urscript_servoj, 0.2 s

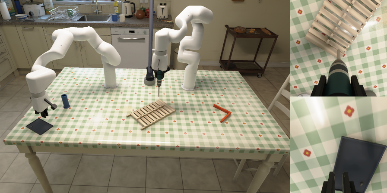R joints -42 33 13 96 -13 52 -97, 562 -655 92, -2 -7 -100, 96 -28 0, 11. L joints 21 -20 20 130 7 69 22, 334 66 263, 0 0 -100, -27 -96 0, 34. Camera 1507 12 891, -82 -3 -57, -4 100 1
servoj([-0.7354, 0.5758, 0.2200, 1.6684, -0.2356, 0.9059, -1.6928]) # right
rq_move(223) # right
servoj([0.3715, -0.3448, 0.3505, 2.2651, 0.1224, 1.2023, 0.3845]) # left
rq_move(157) # left

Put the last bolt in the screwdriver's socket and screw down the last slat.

servoj([-0.7031, 0.6929, 0.1553, 1.4869, -0.2779, 0.9554, -1.6162]) # right
servoj([0.3713, -0.3448, 0.3501, 2.2622, 0.1225, 1.2055, 0.3844]) # left
rq_move(254) # left
